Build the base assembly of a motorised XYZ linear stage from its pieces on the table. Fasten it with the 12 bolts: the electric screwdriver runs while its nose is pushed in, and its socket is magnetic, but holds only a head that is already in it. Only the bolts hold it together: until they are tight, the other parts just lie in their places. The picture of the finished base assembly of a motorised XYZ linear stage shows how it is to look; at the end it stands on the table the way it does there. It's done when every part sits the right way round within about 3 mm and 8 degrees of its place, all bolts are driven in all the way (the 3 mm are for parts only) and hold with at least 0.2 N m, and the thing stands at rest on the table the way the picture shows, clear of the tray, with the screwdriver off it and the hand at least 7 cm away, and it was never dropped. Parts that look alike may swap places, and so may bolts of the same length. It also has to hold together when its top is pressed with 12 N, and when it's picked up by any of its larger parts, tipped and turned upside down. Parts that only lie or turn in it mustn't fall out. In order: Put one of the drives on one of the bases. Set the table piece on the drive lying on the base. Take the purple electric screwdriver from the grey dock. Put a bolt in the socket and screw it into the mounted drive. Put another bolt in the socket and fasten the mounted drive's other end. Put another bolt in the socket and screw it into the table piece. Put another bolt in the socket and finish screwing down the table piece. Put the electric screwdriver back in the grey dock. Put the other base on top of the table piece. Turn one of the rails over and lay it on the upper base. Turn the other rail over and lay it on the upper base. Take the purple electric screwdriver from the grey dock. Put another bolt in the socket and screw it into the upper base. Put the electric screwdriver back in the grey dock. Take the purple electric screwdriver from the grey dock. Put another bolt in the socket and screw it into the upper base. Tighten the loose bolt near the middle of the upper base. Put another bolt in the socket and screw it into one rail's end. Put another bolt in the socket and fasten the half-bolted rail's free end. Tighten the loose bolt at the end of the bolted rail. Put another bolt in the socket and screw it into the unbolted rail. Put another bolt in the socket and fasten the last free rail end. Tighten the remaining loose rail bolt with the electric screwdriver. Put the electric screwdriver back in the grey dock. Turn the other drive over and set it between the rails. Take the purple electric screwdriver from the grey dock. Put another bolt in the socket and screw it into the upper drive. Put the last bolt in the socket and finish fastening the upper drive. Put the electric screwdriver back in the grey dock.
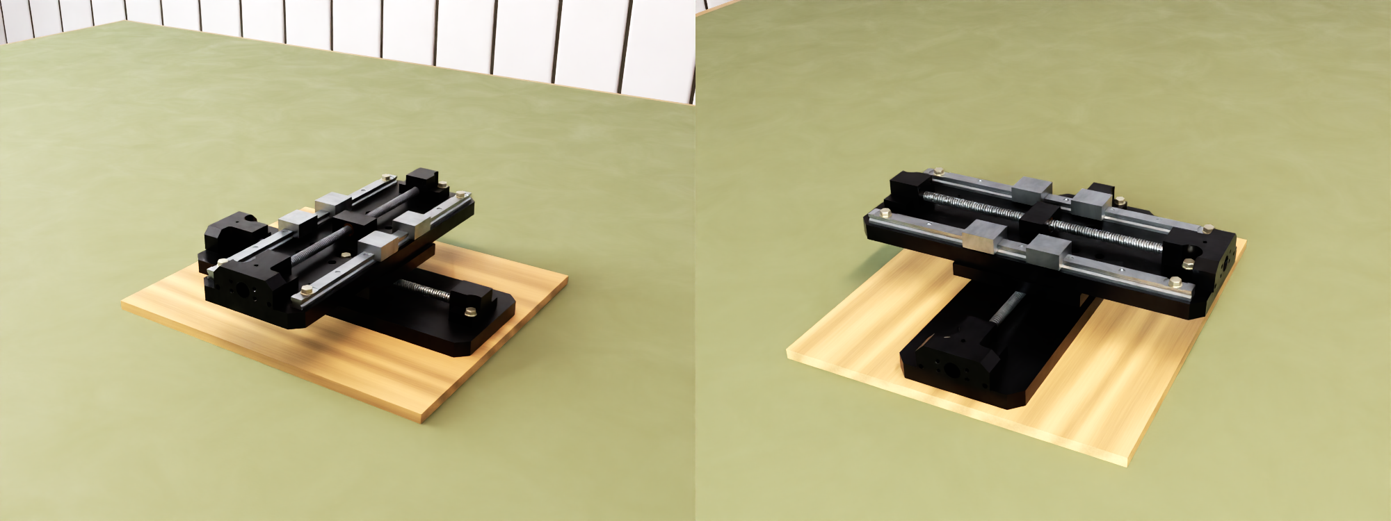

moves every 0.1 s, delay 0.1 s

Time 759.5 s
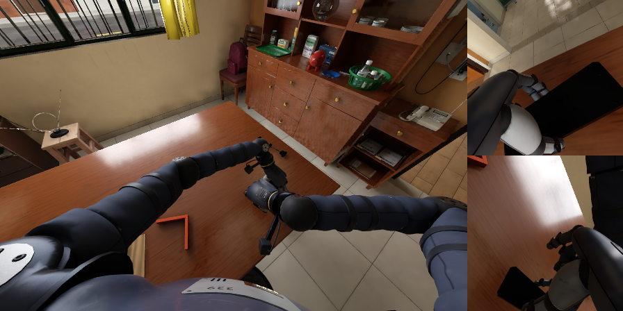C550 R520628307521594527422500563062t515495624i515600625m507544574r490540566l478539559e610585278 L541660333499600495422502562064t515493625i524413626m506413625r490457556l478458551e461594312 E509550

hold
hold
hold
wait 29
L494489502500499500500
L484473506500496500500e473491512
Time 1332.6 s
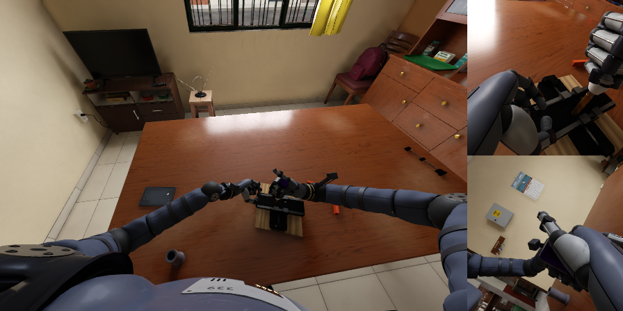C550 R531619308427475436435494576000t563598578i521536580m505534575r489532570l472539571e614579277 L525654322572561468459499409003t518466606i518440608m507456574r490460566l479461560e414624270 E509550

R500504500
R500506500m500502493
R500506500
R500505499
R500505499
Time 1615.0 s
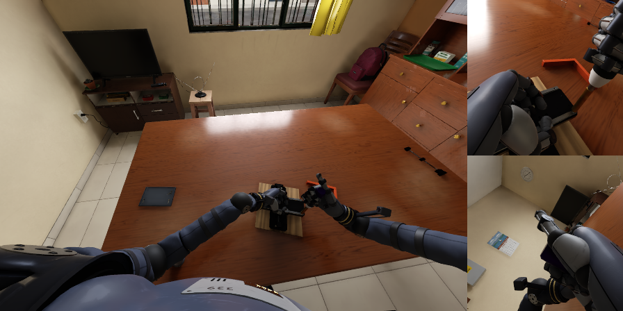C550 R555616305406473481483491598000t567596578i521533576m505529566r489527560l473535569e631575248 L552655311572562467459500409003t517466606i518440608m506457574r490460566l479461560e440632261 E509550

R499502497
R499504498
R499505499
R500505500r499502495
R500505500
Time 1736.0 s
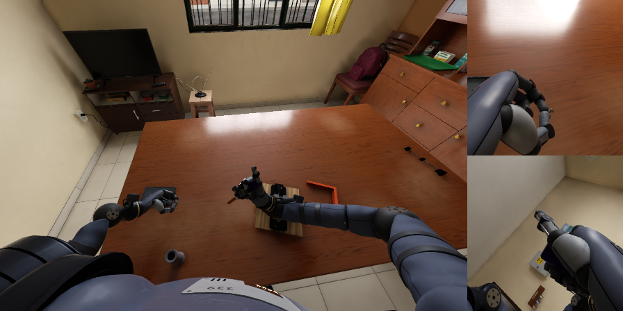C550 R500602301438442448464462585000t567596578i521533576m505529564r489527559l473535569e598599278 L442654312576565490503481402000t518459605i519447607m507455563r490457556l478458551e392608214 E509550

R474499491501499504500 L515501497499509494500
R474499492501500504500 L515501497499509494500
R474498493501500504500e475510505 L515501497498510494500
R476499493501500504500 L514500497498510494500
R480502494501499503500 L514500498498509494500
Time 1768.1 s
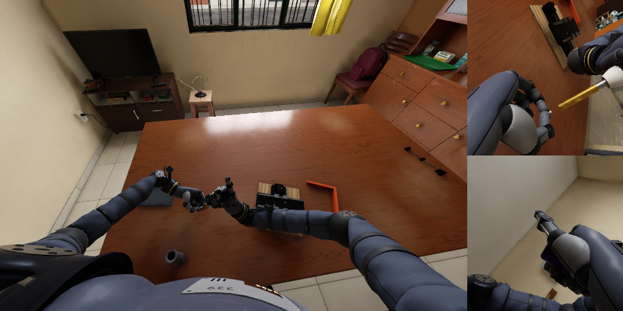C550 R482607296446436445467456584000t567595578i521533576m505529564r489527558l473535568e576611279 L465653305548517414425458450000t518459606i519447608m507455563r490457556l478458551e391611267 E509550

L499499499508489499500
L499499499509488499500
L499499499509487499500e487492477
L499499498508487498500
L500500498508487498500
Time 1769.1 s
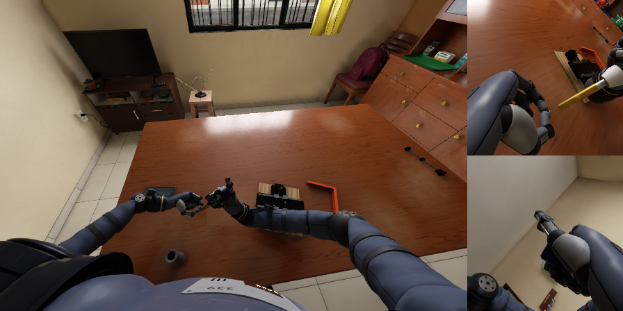C550 R482607296446436445467456584000t567595578i521533576m505529564r489527558l473535568e576611279 L465654306581537454457483411000t518459606i519447608m507455563r490457556l478458551e382606241 E509550

L500499499508488499500
L500500499508488499500
L501500498508488499500
L500500498508489499500
L500499499508489499500
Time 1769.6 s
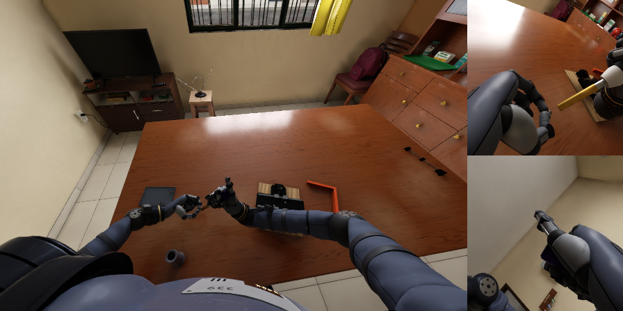C550 R482607296446436445467456584000t567595578i521533576m505529564r489527558l473535568e576611279 L465654307589540479478498402000t518459606i519447608m507455563r490457556l478458551e386608227 E509550

L500499500507489498500
L500499499507490499500
L500500499507491499500
L500500500506491499500
L501500499506492499500
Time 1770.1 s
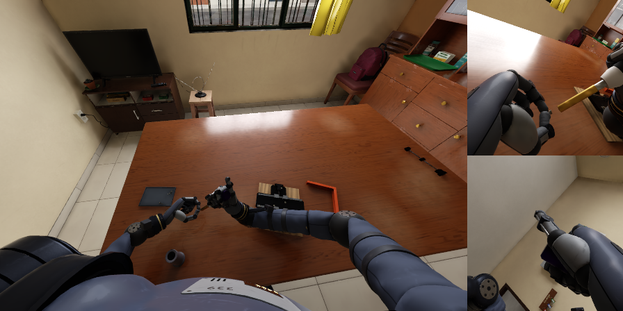C550 R482607296446436445467456584000t567595578i521533576m505529564r489527558l473535568e576611279 L465653307592540501496512401000t518459606i519447608m507455563r490457556l478458551e397611213 E509550

L501499499505493499500
L501499499505493499500
L500500499504494499500
L500500499503495500500e514503491
L500500500503496500500
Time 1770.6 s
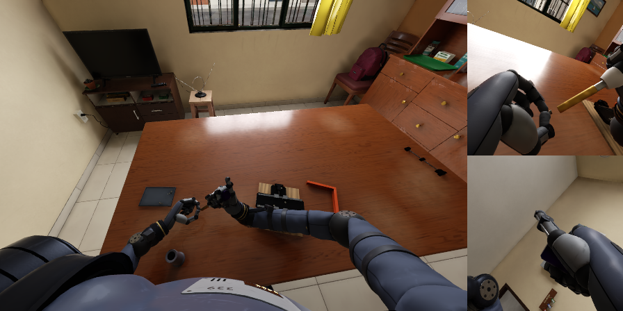C550 R482607296446436445467456584000t567595578i521533576m505529564r489527558l473535568e576611279 L465653308591538516509520402000t518459606i519447608m507455563r490457556l478458551e409614204 E509550

hold
hold
hold
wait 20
L501500499500500498500
L502499498500501496500
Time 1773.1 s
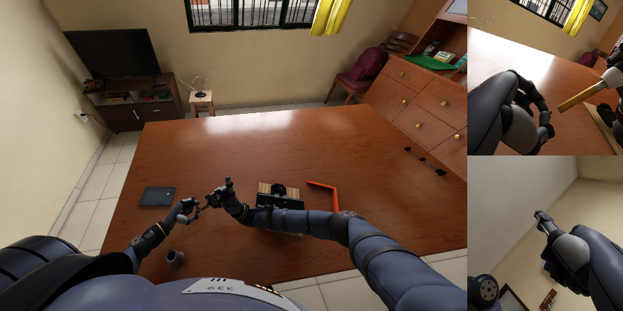C550 R482607296446436445467456584000t567595578i521533576m505529564r489527558l473535568e576611279 L465653308591538520512522403000t518459606i519447608m507455563r490457556l478458551e412615202 E509550

L503498498501502494500
L502498498502502494500
L502498499503503494500
L502497500504503494500
L501497500503502496500
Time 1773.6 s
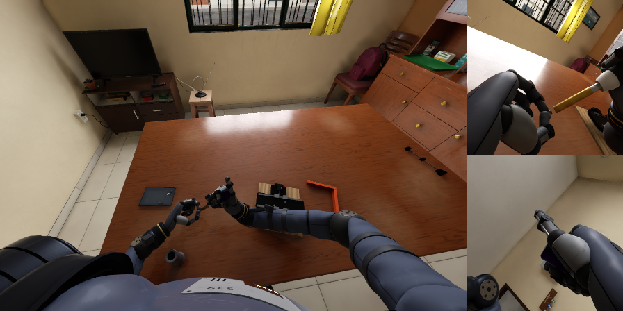C550 R482607296446436445467456584000t567595578i521533576m505529564r489527558l473535568e576611279 L466652307594528517511524403000t518459606i519447608m507455563r490457556l478458551e416617203 E509550

L501498500501501498500
L501498500501501498500
hold
L501499500500500500500
hold
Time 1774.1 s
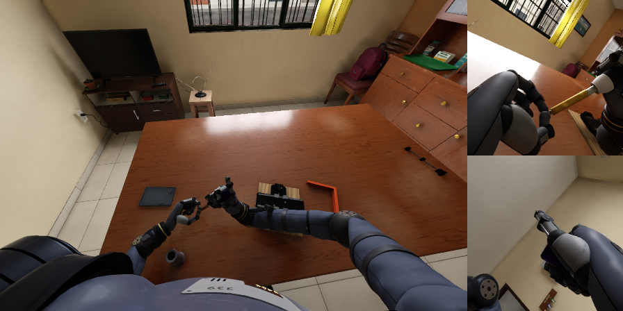C550 R482607296446436445467456584000t567595578i521533576m505529564r489527558l473535568e576611279 L467650307596523516510526404000t518459606i519447608m507455563r490457556l478458551e418618204 E509550

hold
L501500500
hold
hold
L500500500499499501500
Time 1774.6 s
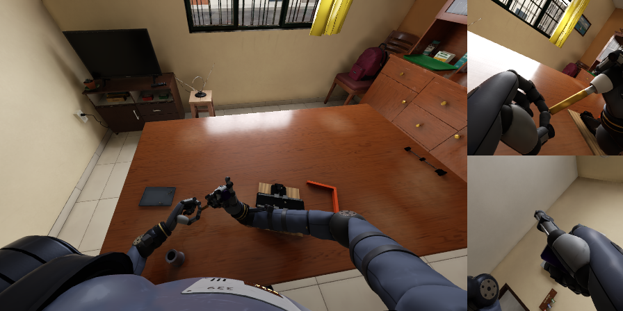C550 R482607296446436445467456584000t567595578i521533576m505529564r489527558l473535568e576611279 L467650307596523516510526404000t518459606i519447607m507455563r490457556l478458551e418618204 E509550

L500499500498498504500
L500499499497498505500
L500499499497498506500
L500500499497497506500
L500499499496497505500e487491497
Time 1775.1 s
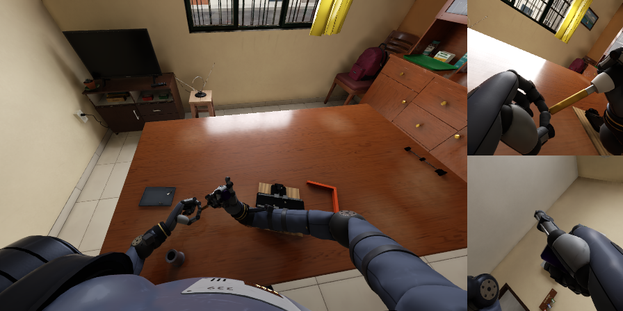C550 R482607296446436445467456584000t567595578i521533576m505529564r489527558l473535568e576611280 L467650307594530518511523403000t518459606i519447607m507455563r490457556l478458551e415616202 E509550

L500499499497499504500
L500499500498501502500
L499500500497503501500
L500499501496505501500
L500499501496507501500
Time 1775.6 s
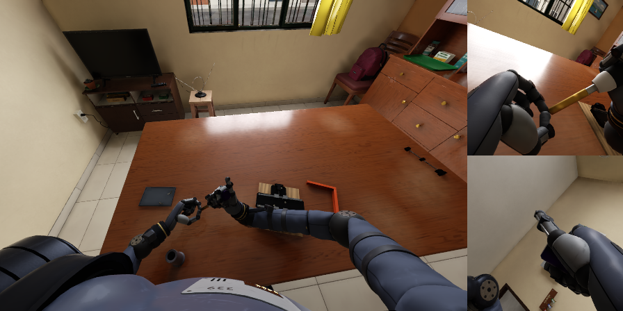C550 R482607296446436445467456584000t567595578i521533576m505529564r489527558l473535568e576611279 L467651307592537516510518402000t518459606i519447607m507455563r490457556l478458551e408613203 E509550

L500500501495508500500
L500500501494509500500
L500500501494510501500
L500499501494509501500
L500499501494509501500
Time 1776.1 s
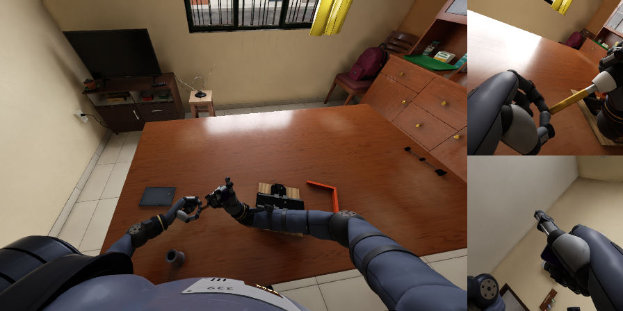C550 R482607296446436445467456584000t567595578i521533576m505529564r489527558l473535568e576611279 L467651306593538500496510401000t518459606i519447607m507455563r490457556l478458551e395610213 E509550

L500499501494509501500e478491526
L500500501494509501500
L500500501494509501500
L500500501494509501500
L500499501494509501500
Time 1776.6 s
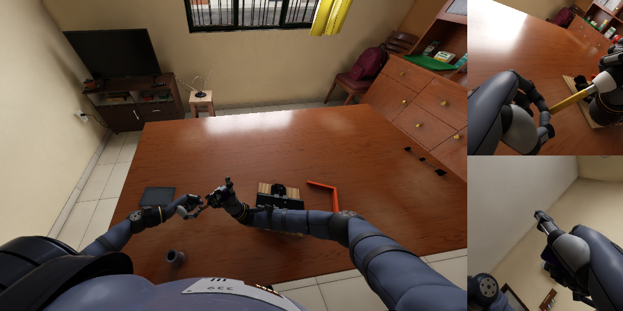C550 R482607296446436445467456584000t567595578i521533576m505529564r489527558l473535568e576611279 L467651306590538479478497402000t518459606i519447607m507455563r490457556l478458551e385607226 E509550

L500500501494510501500
L500500501494510501500
L500500501494509501500
L501499501494509502500
L501499501494509502500
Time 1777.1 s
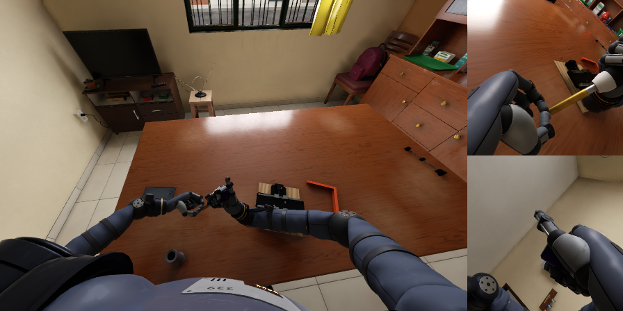C550 R482607296446436445467456584000t567595578i521533576m505529564r489527558l473535568e576611279 L467651306585536461463487408000t518459606i519447607m507455563r490457556l478458551e381605238 E509550

L501499500494509501500
L501499500494509500500
L501500500494509501500
L500500500494509501500
L500500501494509501500
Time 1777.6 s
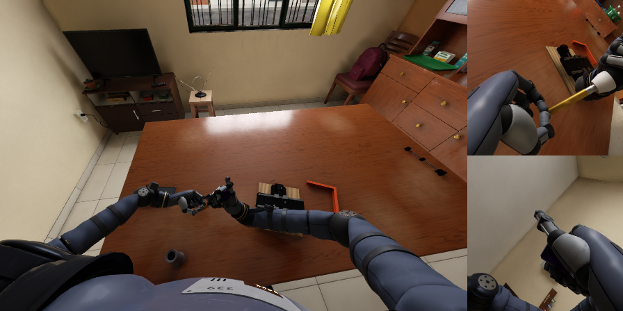C550 R482607296446436445467456584000t567595578i521533576m505529564r489527558l473535568e576611279 L467650305575532442447475419000t518459606i519447607m507455563r490457556l478458551e381605248 E509550

L501500501494509501500
L501500501494510501500
L501500501494510501500
L501500501495509501500
L501500501495509501500
